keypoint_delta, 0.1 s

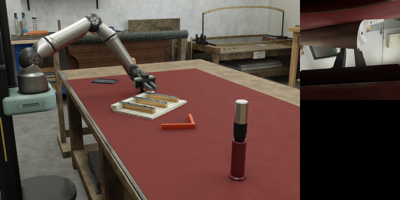R 7 436 1735, 43 15 -89, 90 -4 42, 18. Base. Camera 496, 0 28 96, 100 2 0

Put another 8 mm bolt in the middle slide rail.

R494486515493513500494513498
